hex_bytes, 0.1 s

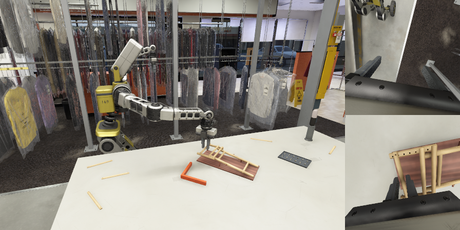R 187 562 1003, 0 100 1, 84 0 -54, 19. L -186 214 1883, 0 100 0, -26 0 97, 110. Base. Camera 630, -1 34 94, 100 2 0

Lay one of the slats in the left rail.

7FB803800800800800DAE800800800800800800000800800800
